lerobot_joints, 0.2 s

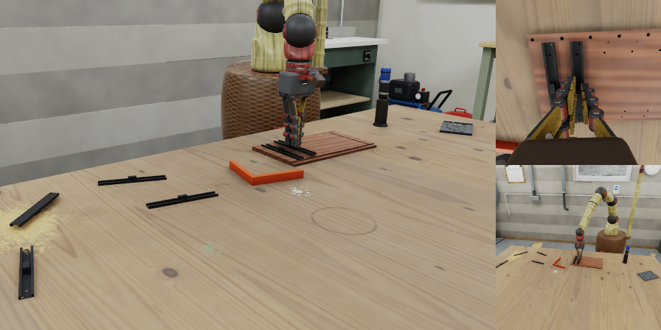R joints 7 19 38 87 0 36 147, 589 -64 41, 0 0 -100, -44 90 0, 7. Torso joints 165. Base. Camera 1807 -414 389, -93 17 -32, 18 98 2
{"j1.pos": 6.6, "j2.pos": 19.4, "j3.pos": 37.9, "j4.pos": 86.9, "j5.pos": -0.2, "j6.pos": 36.0, "j7.pos": 146.9, "grip.pos": 5, "t1.pos": 165.4, "forward.pos": 0.0, "left.pos": 0.0, "turn_left.pos": 0.0}

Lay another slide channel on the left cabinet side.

{"j1.pos": 6.5, "j2.pos": 19.8, "j3.pos": 37.9, "j4.pos": 86.6, "j5.pos": -0.6, "j6.pos": 36.1, "j7.pos": 147.2, "grip.pos": 4, "t1.pos": 165.4, "forward.pos": 0.0, "left.pos": 0.0, "turn_left.pos": 0.0}
